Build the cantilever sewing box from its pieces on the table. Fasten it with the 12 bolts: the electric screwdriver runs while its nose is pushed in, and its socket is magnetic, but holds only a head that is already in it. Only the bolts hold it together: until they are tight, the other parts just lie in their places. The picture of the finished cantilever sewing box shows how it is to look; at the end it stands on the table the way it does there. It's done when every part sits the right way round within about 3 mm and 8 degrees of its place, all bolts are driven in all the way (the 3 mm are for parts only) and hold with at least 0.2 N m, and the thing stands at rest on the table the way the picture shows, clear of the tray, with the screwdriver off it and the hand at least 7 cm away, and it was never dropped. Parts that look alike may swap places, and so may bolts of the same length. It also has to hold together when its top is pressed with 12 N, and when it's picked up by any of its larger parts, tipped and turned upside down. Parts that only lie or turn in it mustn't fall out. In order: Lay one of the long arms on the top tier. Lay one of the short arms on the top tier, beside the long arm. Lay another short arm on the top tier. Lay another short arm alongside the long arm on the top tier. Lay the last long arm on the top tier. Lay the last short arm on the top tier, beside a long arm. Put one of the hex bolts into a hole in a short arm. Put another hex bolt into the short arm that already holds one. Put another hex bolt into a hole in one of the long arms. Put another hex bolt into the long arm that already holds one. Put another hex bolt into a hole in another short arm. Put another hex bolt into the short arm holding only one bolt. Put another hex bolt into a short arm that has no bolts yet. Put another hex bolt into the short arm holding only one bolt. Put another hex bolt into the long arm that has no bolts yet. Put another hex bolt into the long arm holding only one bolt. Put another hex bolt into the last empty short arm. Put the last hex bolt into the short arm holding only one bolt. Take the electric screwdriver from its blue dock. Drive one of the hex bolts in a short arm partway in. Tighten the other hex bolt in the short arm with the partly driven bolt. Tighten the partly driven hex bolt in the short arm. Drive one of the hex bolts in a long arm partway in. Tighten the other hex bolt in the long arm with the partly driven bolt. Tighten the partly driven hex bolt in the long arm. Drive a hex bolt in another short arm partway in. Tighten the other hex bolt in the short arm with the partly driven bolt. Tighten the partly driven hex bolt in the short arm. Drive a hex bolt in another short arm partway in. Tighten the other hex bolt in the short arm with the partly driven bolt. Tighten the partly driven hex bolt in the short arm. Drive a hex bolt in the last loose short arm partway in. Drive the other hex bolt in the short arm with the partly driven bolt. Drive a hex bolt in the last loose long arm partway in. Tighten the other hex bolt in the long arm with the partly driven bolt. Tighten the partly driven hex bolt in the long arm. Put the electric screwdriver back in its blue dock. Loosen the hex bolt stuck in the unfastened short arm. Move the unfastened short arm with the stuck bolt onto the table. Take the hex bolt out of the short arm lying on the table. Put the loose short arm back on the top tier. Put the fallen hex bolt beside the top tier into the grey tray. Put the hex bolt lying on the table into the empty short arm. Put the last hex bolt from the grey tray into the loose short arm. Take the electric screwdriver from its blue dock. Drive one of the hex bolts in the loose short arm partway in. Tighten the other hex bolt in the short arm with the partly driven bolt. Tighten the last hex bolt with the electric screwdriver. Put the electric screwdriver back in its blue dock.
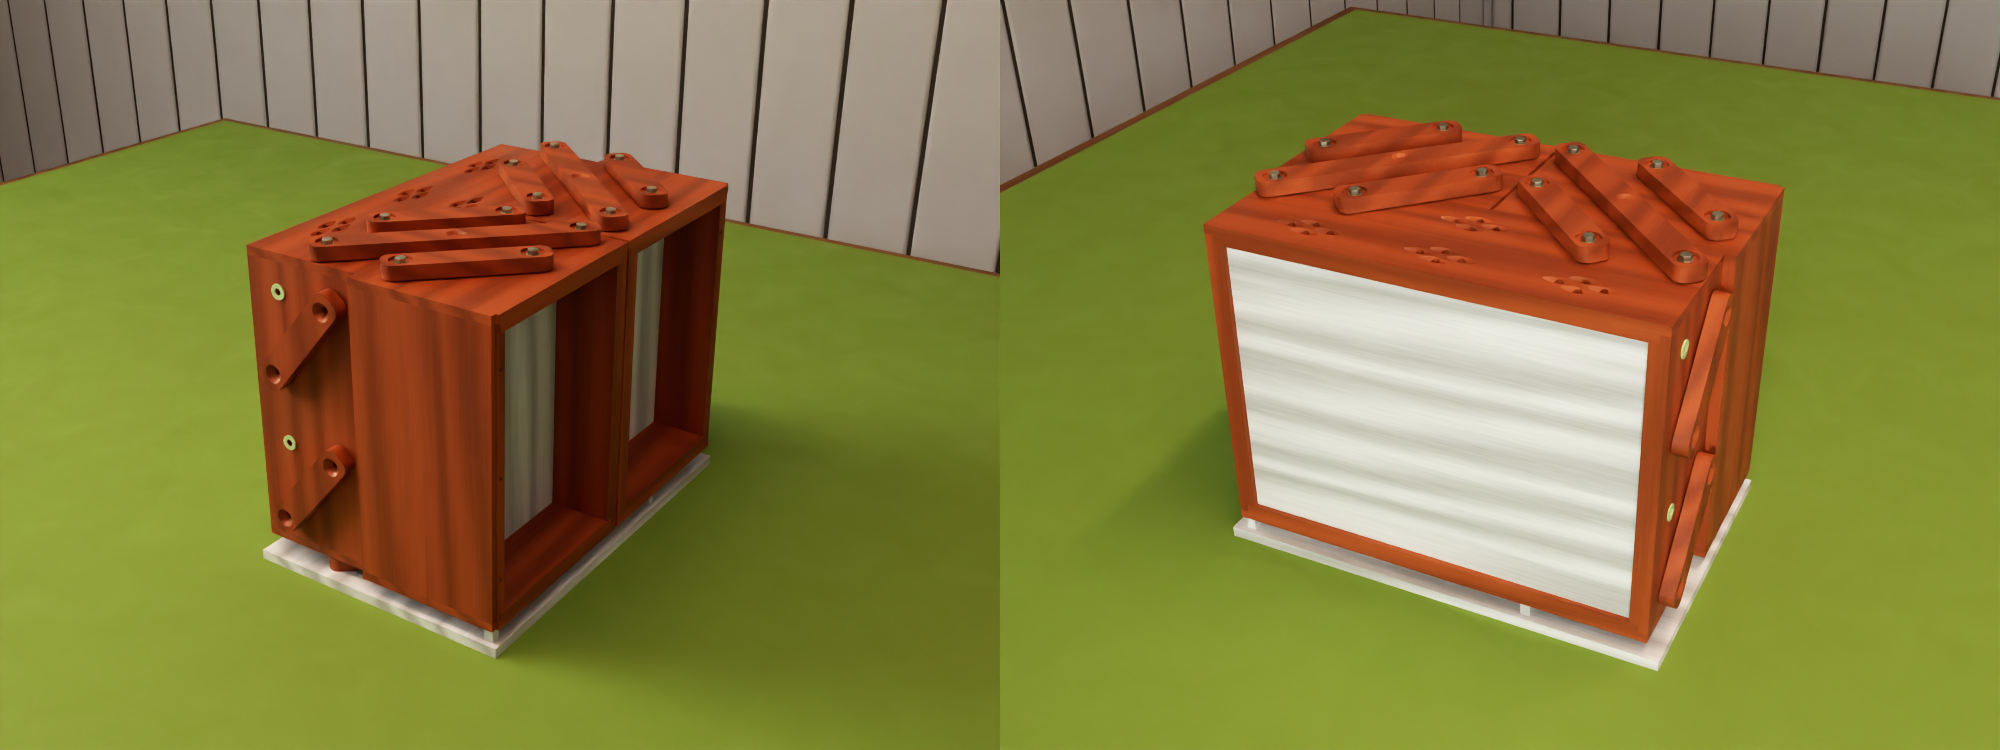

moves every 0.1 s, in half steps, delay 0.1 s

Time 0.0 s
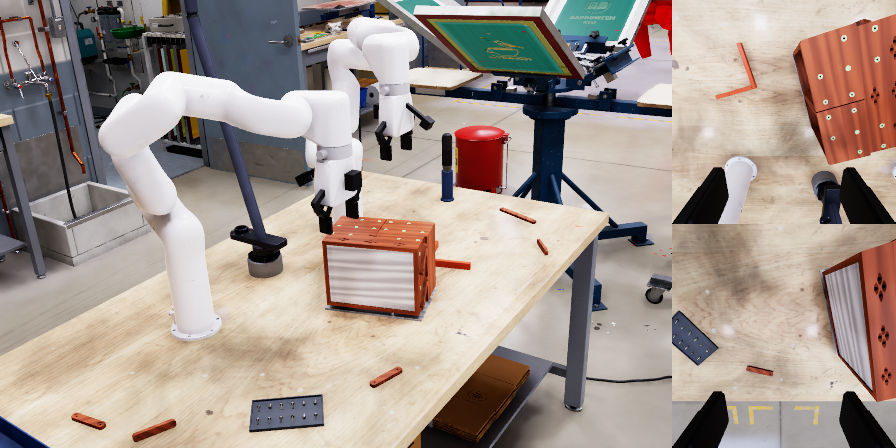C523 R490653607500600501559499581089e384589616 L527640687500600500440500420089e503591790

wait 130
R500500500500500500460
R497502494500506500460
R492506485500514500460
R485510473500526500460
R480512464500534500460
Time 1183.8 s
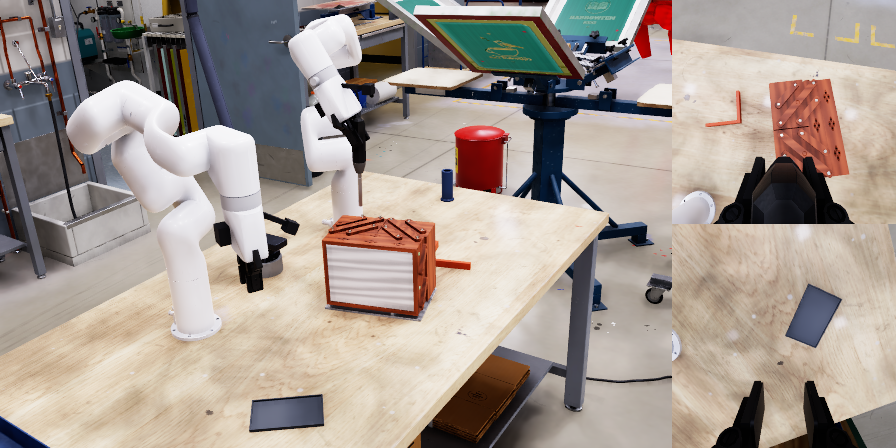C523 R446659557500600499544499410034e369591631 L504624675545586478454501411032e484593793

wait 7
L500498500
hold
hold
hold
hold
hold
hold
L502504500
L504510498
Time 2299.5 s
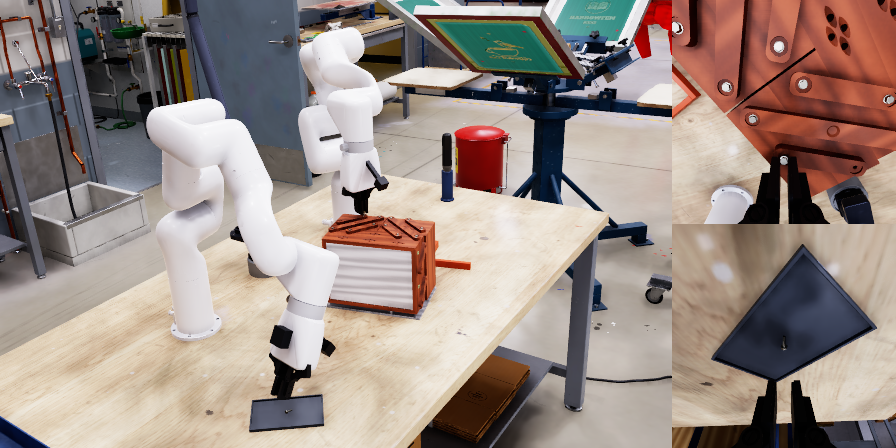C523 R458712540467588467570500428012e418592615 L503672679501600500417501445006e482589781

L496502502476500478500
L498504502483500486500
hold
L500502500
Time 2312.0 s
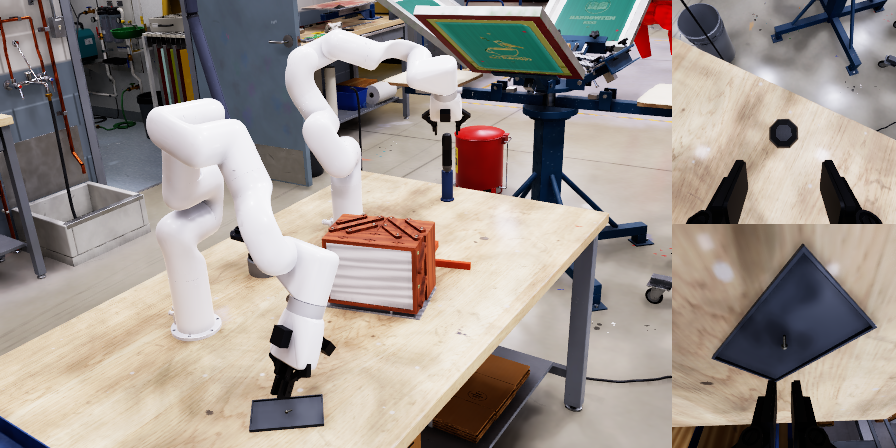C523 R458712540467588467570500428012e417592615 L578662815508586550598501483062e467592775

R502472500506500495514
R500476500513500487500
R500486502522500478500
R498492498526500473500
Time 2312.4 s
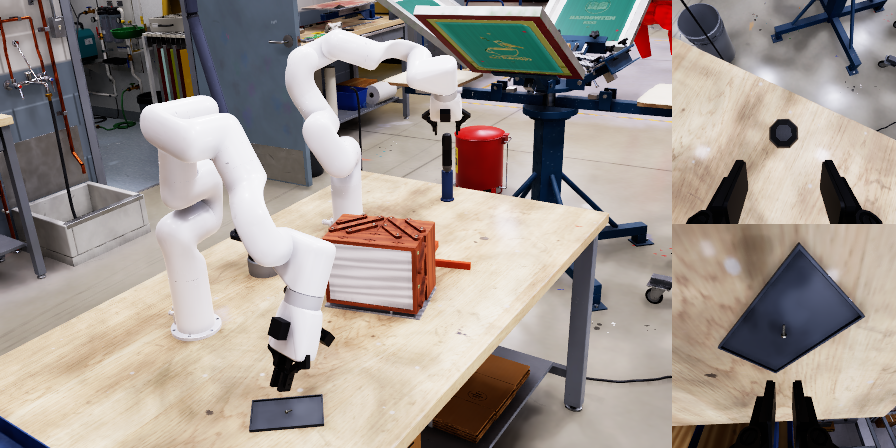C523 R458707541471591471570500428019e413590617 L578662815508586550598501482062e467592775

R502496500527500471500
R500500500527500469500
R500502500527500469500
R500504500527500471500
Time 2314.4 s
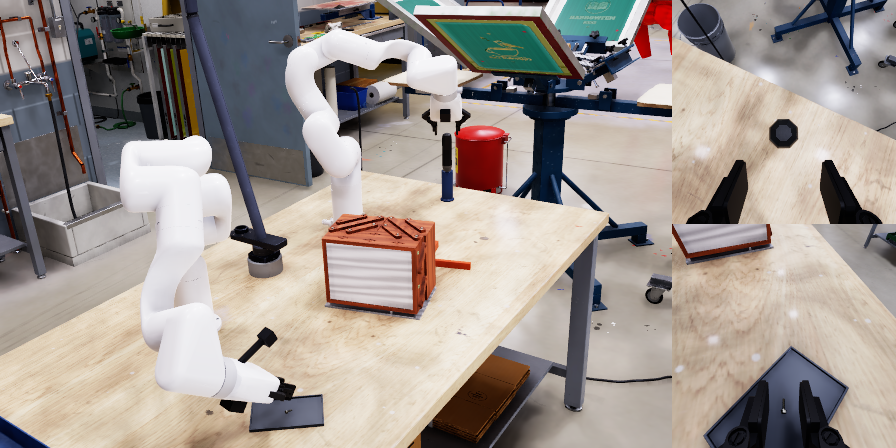C523 R458712541560556557569499428026e412606584 L578662815508586550598501483062e468591775

R500530500509500493500
R498520500
hold
hold
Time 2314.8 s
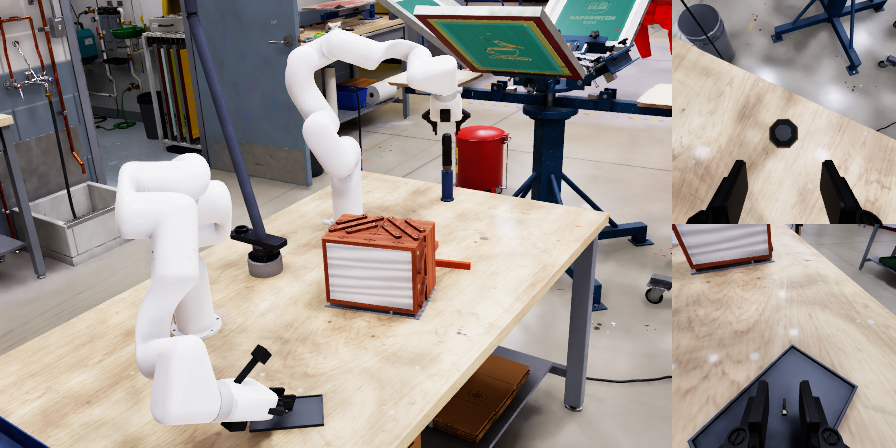C523 R458718541564547561569500428026e411613577 L578662815508586550598501483062e467591775

hold
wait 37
R500500500500500498484
R502504502
R502510502
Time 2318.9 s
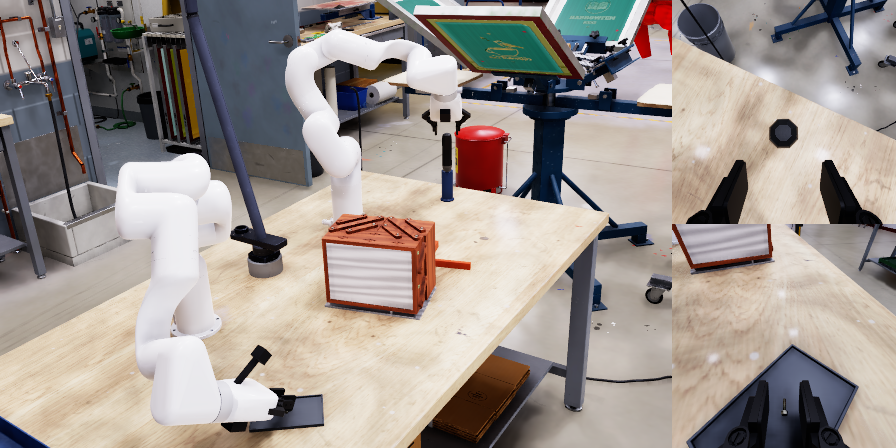C523 R458718541564547561569499428026e411613577 L578662815508586550598501483062e467592775

R504512502
R502512500
R502510500
R500510502
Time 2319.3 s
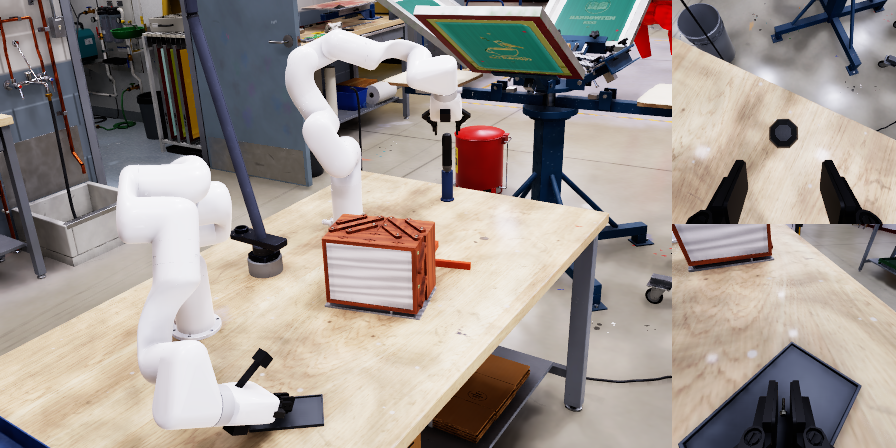C523 R459720541564546561569499428010e412614576 L578662815508586550598501483062e467592775

R500510500
R500508500
R500508500
R500504500
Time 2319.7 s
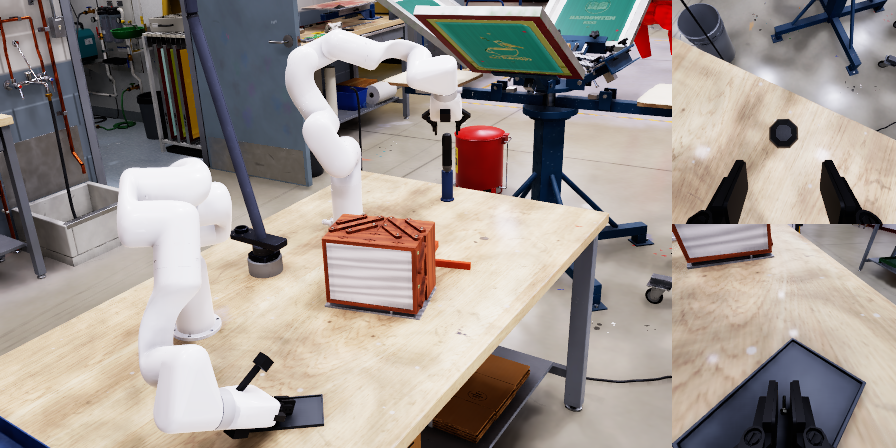C523 R459722541564546561569499428010e412615575 L578662815508586550598501483062e467592775

hold
R500500500500500500490
hold
hold
hold
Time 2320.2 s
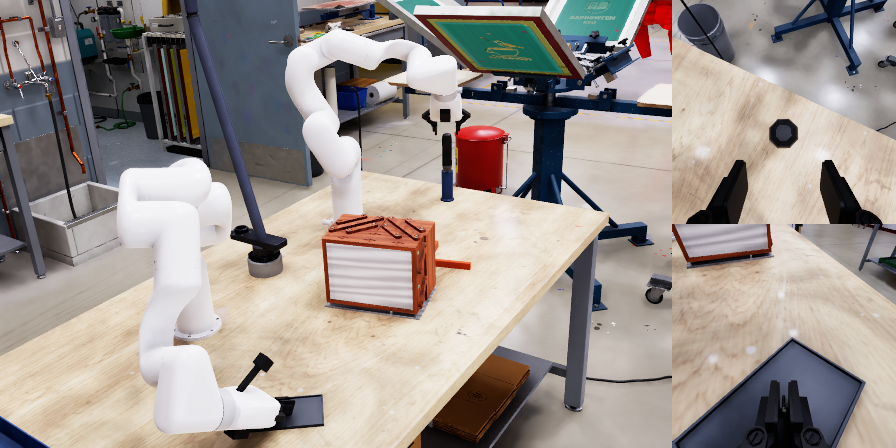C523 R459722541564546561569499428006e412615575 L578662815508586550598501483062e467592775

hold
hold
hold
hold
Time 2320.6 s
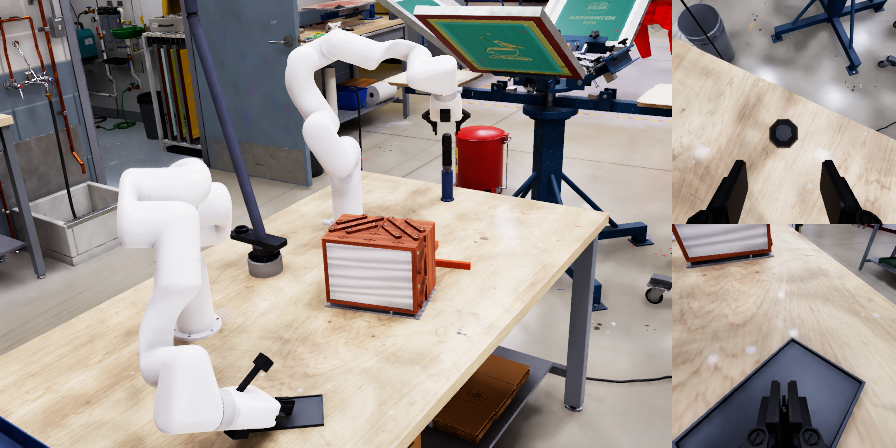C523 R459722541564546561569499428006e412615575 L578662815508586550598501483062e467592775

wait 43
R500494500
R500488500
R500478504498498500500
R503470512498496502500
R509456535493490507500
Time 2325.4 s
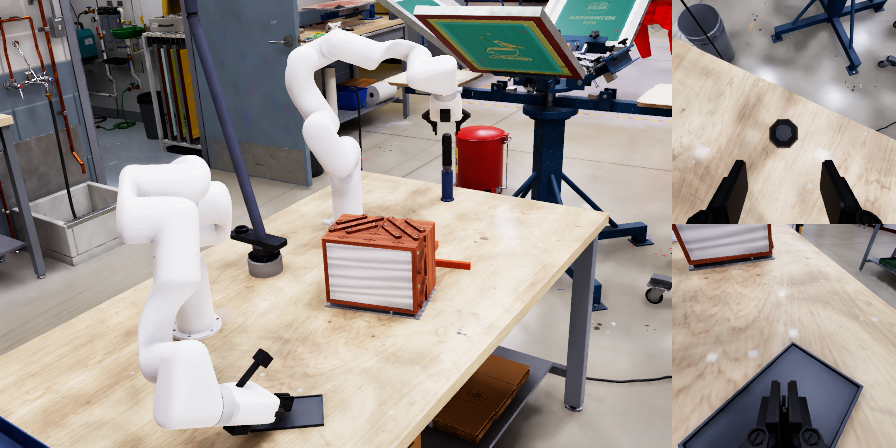C523 R459719542564547561570499428006e412614576 L578662815508586550598501483062e467592775

R514446563489480513500
R518438583483474516500
R519438591481470516500
R519438593479470516500
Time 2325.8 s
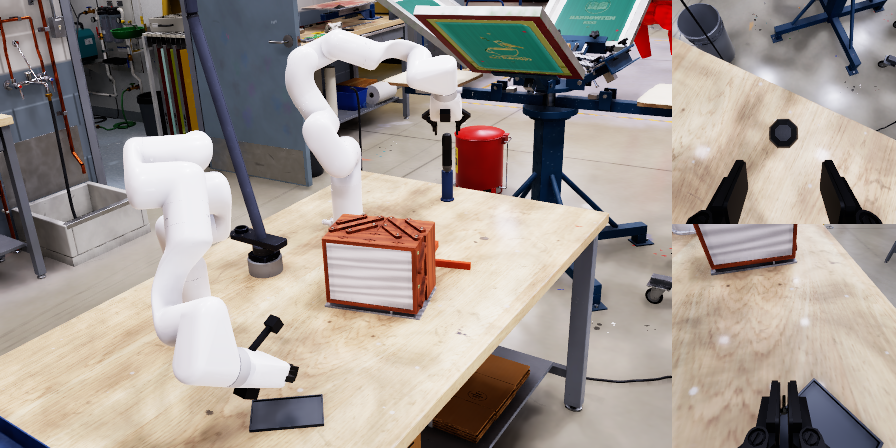C523 R461708554552557564578499438006e412603589 L578662815508586550598501482062e467592775

R521440594477468516500
R521442592477470514500
R523442592477470512500
R523442594477470510500
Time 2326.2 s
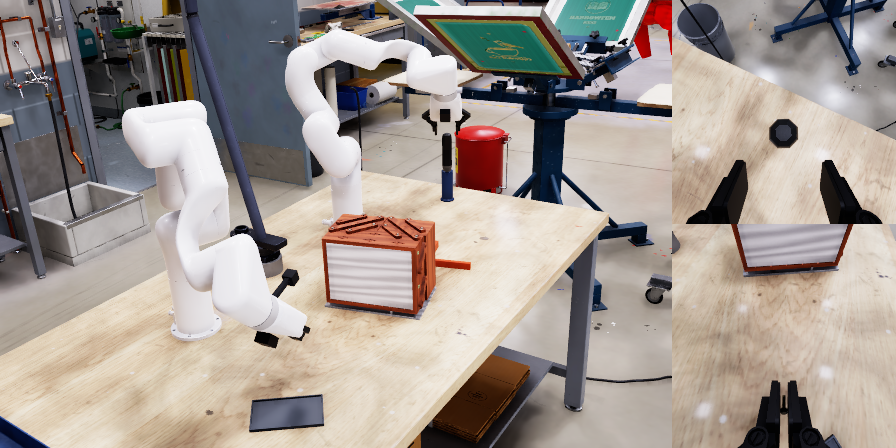C523 R466696574532571563590499456006e408591610 L578662815508586550598501482062e467592775

R523444592477470510500
R521446596477468508500
R521446590475470508500
R523444594475470506500
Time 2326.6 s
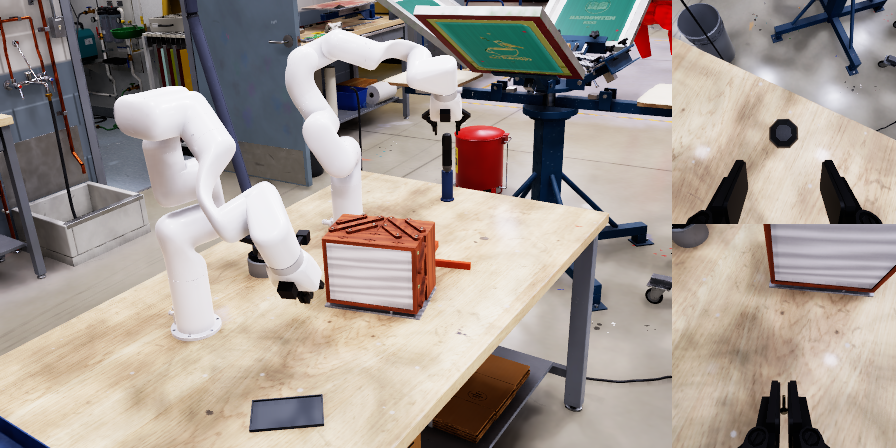C523 R470685593514583554597499477006e398586628 L578662815508586550598501482062e467592775

R523446590476470504500
R523448596476468502500
R523450596476468500500
R525452598478468500500
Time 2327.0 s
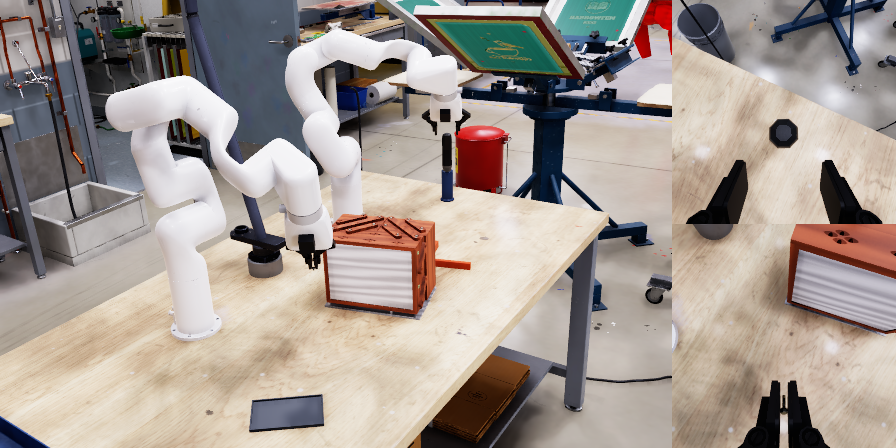C523 R475674612501592540600499498006e388587641 L578662815508586550598501483062e467592775

R523452596478470500500
R526452600480468498500
R525458598480468496500
R526466604484466496500
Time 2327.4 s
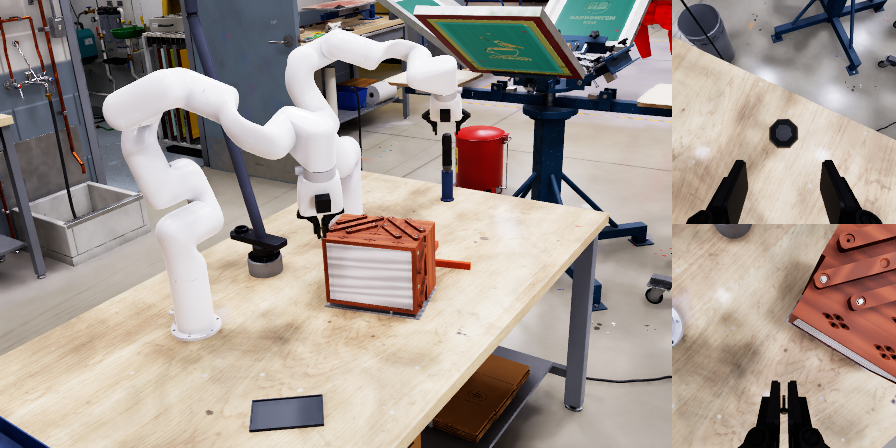C523 R480664632495597525598500520006e381589646 L578662815508586550598501483062e467592775

R526472604485466495500
R526484608492466497500e518496496
R529498610496466498500
R526516600498470498500
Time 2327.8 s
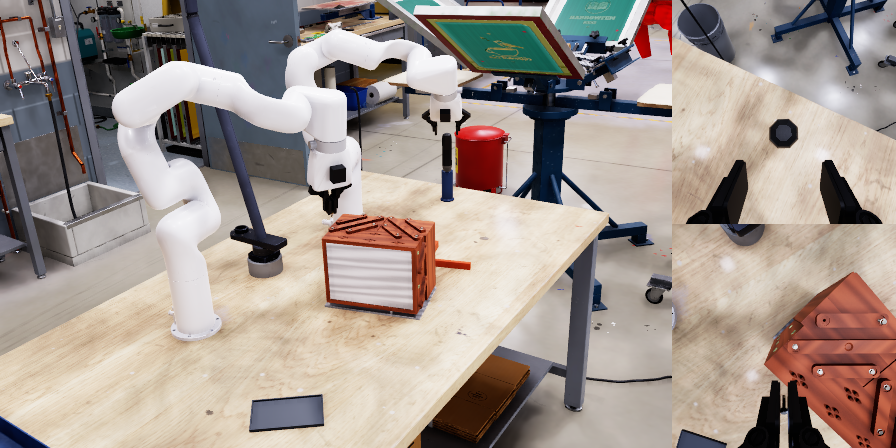C523 R485660654493599514590500543006e382589645 L578662815508586550598501483062e467592775

R525524592500472498500
R516530567500478498500
R509532533
R503522508502498500500
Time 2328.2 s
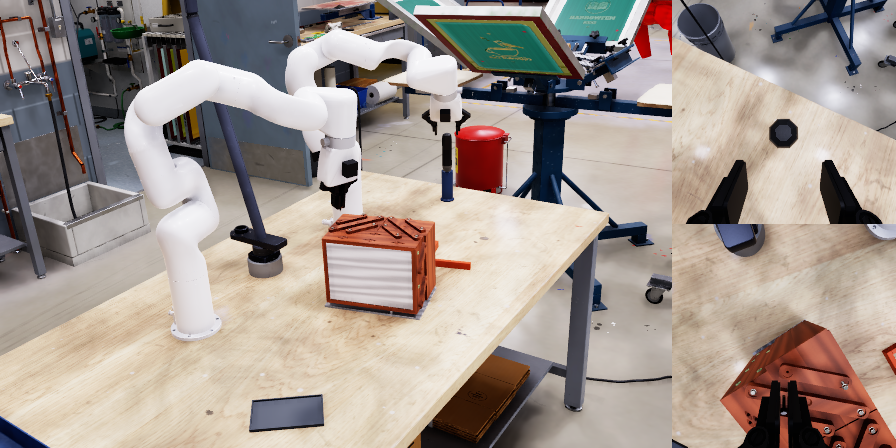C523 R489665670491599511581500559006e390587642 L578662815508586550598501482062e467592775

hold
R500500500
hold
hold
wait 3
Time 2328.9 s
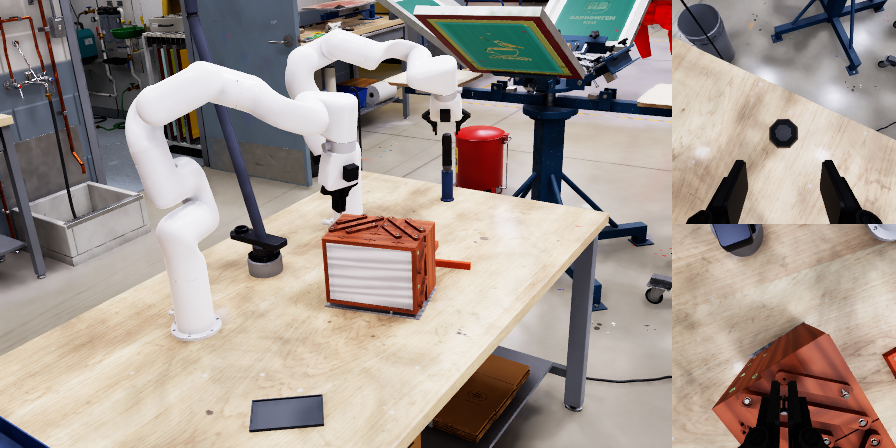C523 R489667671491599512581500559006e391587642 L578662815508586550598501483062e467592775

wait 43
R498502500
R498508500
R496510502
R496512504
R496510504
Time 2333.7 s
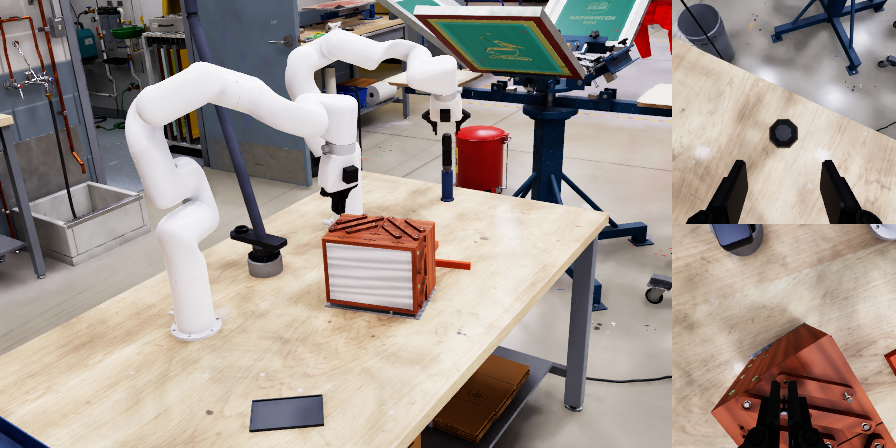C523 R489668671491599512581500559006e391587642 L578662815508586550598501483062e467592775

R496512504
R498510504
R498510504
R498510502
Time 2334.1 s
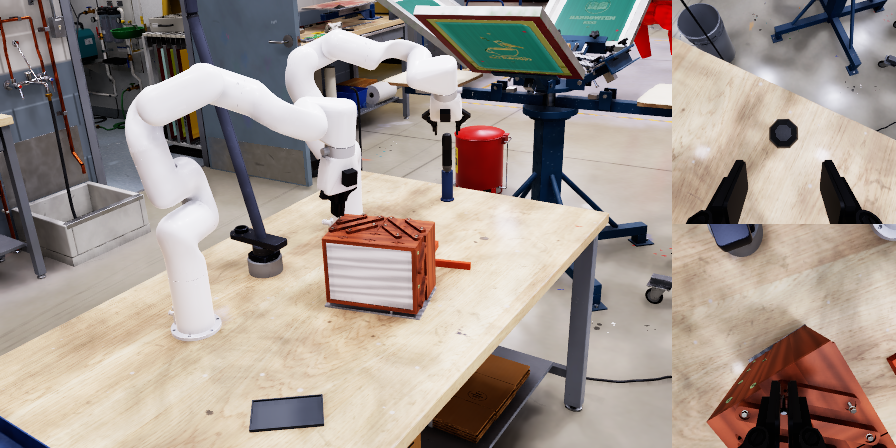C523 R488670672491599512581500559006e391587642 L578662815508586550598501483062e467592775

R498508502
R500506500
R502504498
R502506498496500498500
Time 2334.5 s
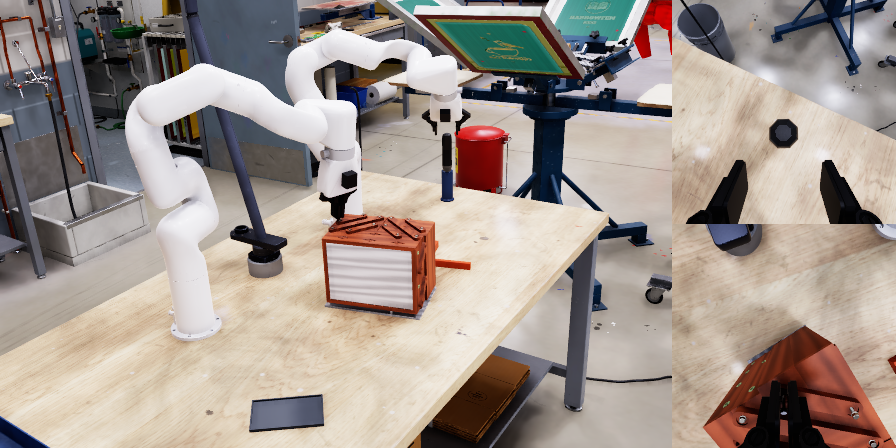C523 R488672672491599512581500559006e391587642 L578662815508586550598501483062e467592775

R500504500487500491500
R496504504478500484500
R497502506476500480500
R496502504476500480500
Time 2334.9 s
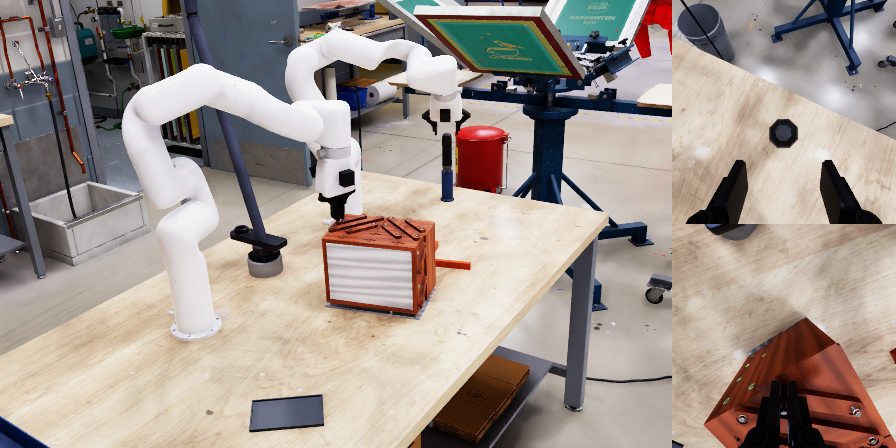C523 R488673672498600502581500559006e389588643 L578662815508586550598501483062e467592775

R498502502476500480500
R496502504476498482500
R498502502485500487500
R500502500
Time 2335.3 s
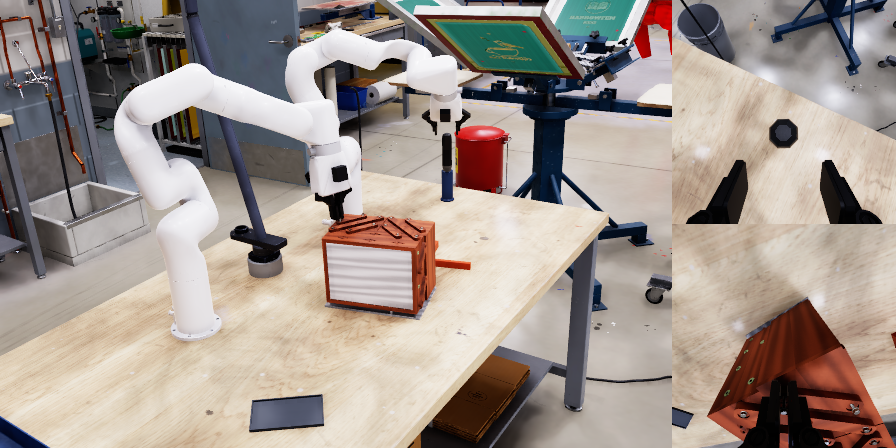C523 R487673673511598486581499559006e382589647 L578662815508586550598501483062e467592775

R500502498
R498502502
R496502502
hold
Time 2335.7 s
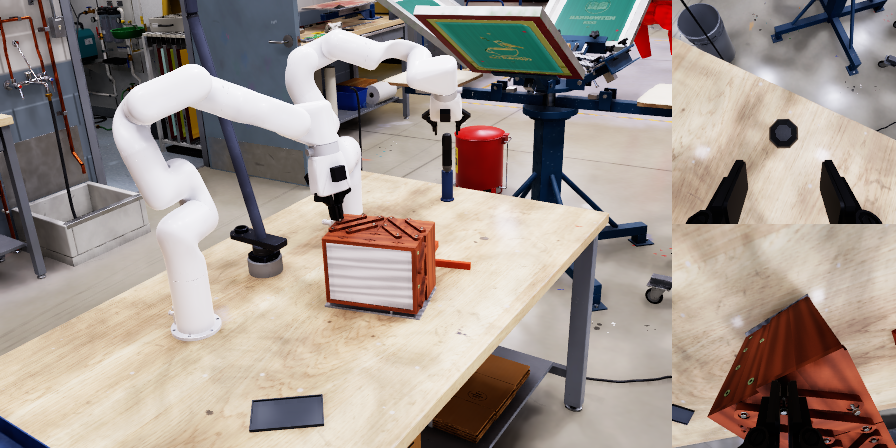C523 R487674673512598485581499559006e381589647 L578662815508586550598501483062e467592775

hold
hold
hold
hold
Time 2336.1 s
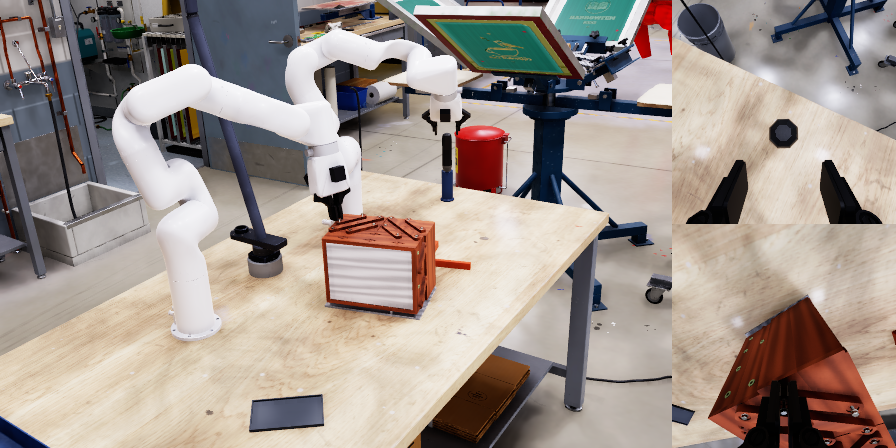C523 R487674673512598485581499559006e381589647 L578662815508586550598501483062e467592775

hold
hold
Re521488452
hold
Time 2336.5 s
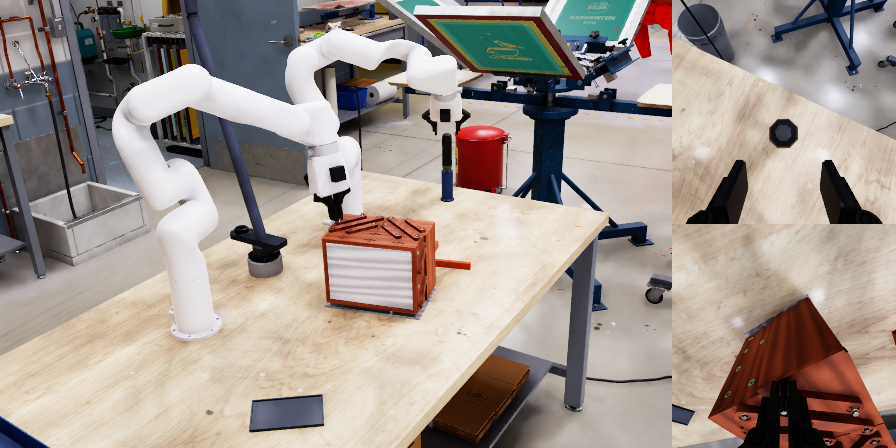C523 R487674673512598485581499559006e381589647 L578662815508586550598501482062e467592775

R500504498
hold
hold
hold
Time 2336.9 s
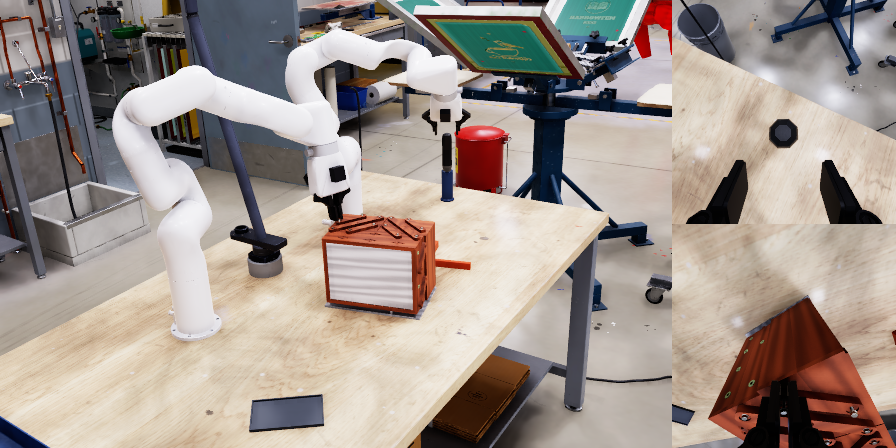C523 R487674673512598485581499559006e384588641 L578662815508586550598501482062e467591775

hold
hold
hold
hold
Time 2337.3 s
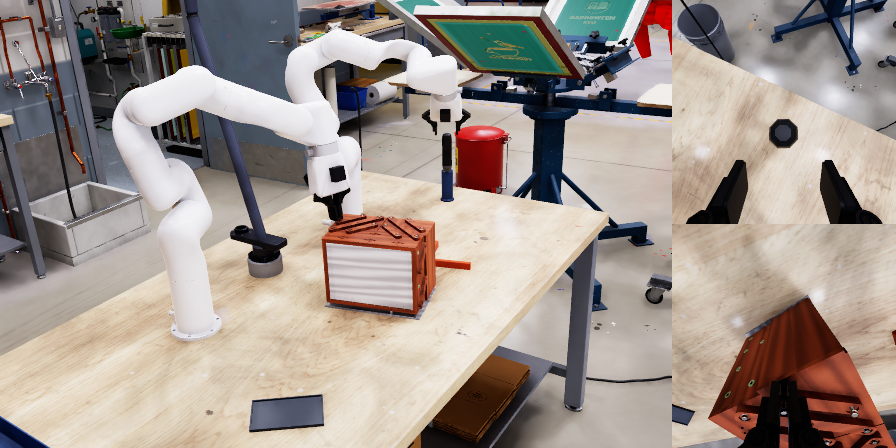C523 R487674673512598486581499559006e384588641 L578662815508586550598501482062e467592775

hold
hold
hold
hold
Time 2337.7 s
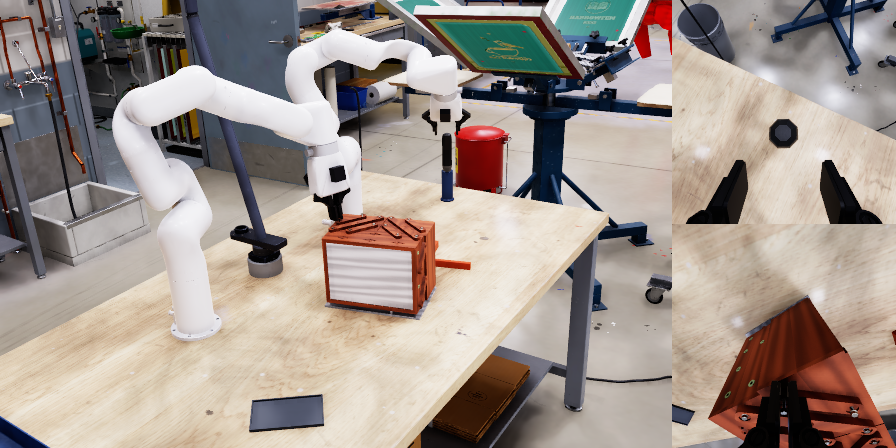C523 R487674673512598486581499559006e384588641 L578662815508586550598501482062e467592775

hold
hold
hold
hold
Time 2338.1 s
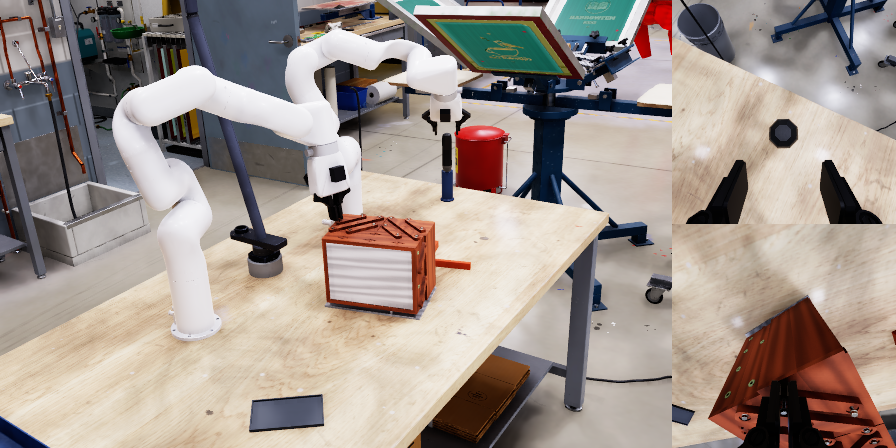C523 R487674673512598485581499559006e384588641 L578662815508586550598501482062e467592775

hold
hold
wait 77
R500498502500500500507
hold
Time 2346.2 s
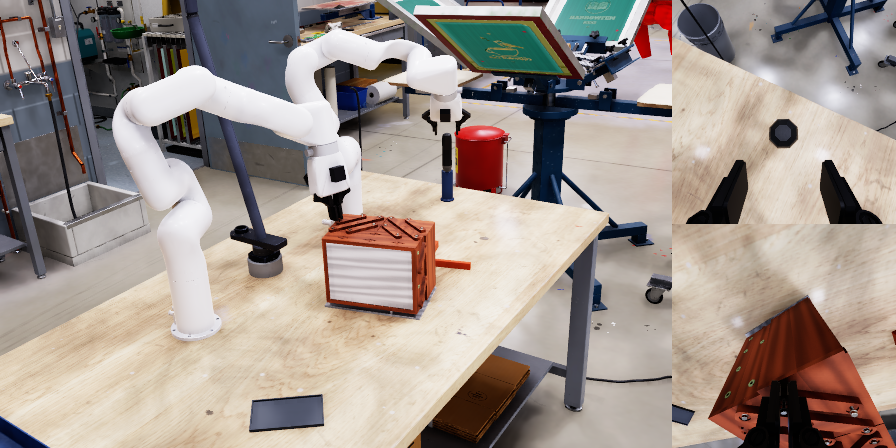C523 R487674673512598485581499559006e384588641 L578662815508586550598501482062e467592775

R500500502500500500514
R500500500500500500508
R500500500
hold
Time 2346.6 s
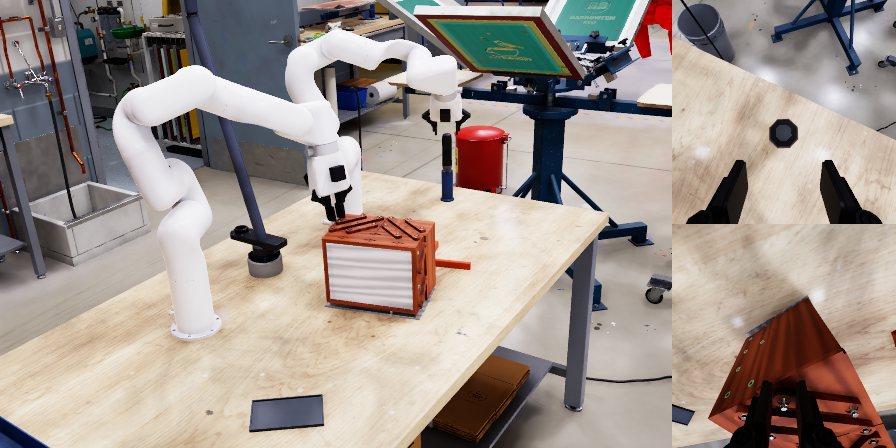C523 R487673673512598485581499559020e384588641 L578662815508586550598501483062e467592775

hold
hold
R500498500
R500492500
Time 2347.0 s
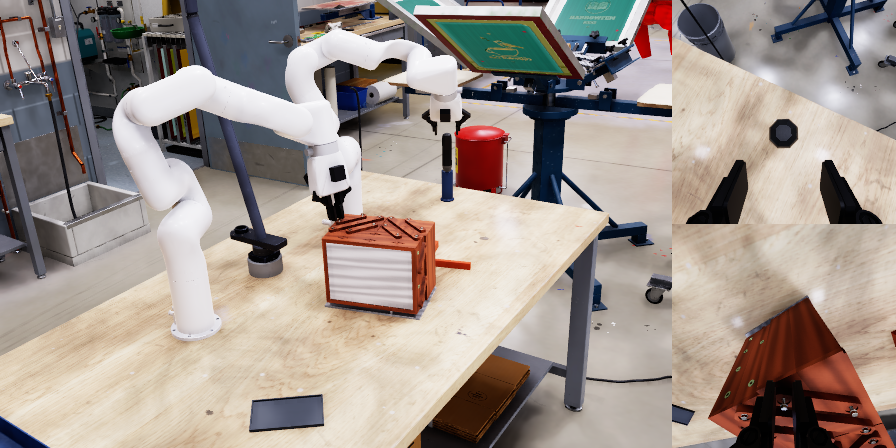C523 R487673673512598486581499559014e384588641 L578662815508586550598501483062e467592775

R500488500
R500486500
R502484498
R506474495
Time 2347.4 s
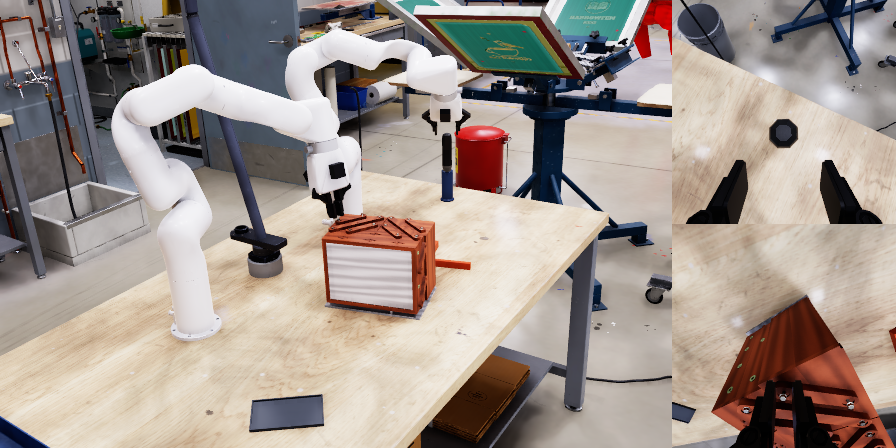C523 R487671673512598486581499559014e383588641 L578662815508586550598501483062e467592775

R509468493
R511466489
R508474481500502502500
R497486466500506502500
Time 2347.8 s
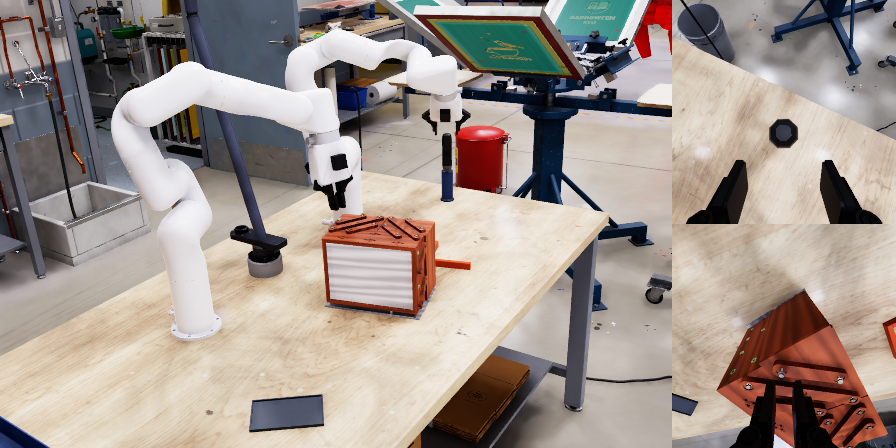C523 R488665672512598486581499559014e383588641 L578662815508586550598501483062e467592775

R483494445502510502520
R470498420504516502500
R465496403504520504500
R462496399504522504500
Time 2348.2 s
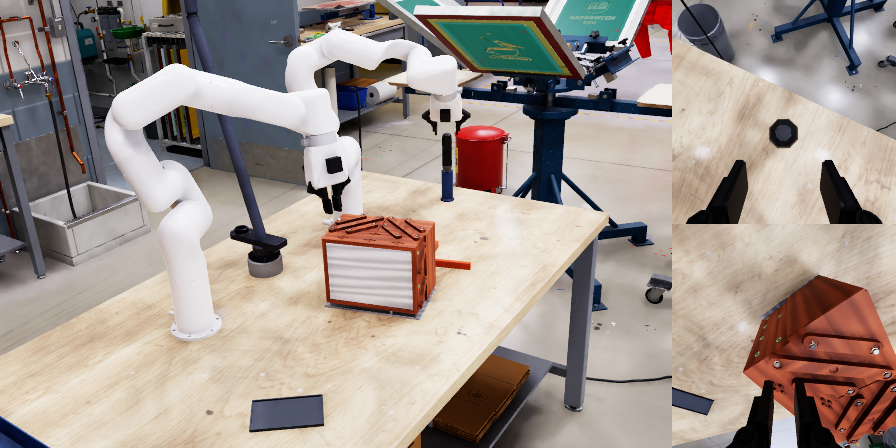C523 R485663659510599487586498551023e377589641 L578662815508586550598501483062e467591775

R460496397504522504500
R460496399504522504500
R462494397504522502500
R462492397502522502500e473514517
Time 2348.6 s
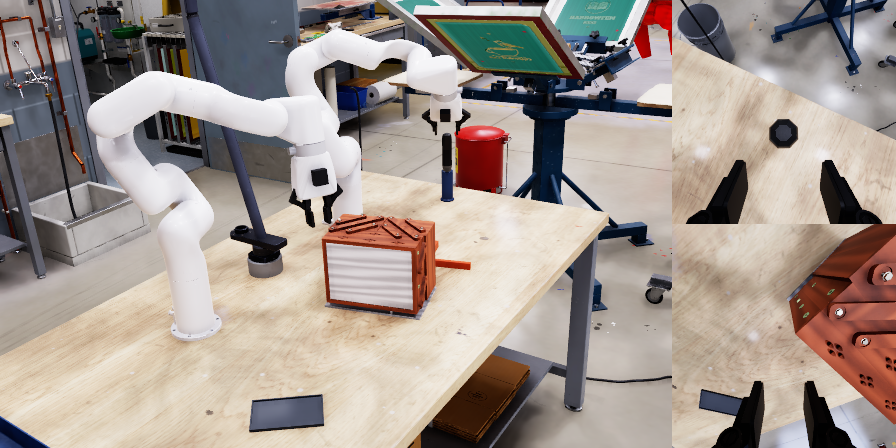C523 R477663638506599489593499538034e367593642 L578662815508586550598501483062e467591775

R462494397502522502500
R460494397504522504500
R460494397504522504500
R462494397504522502500
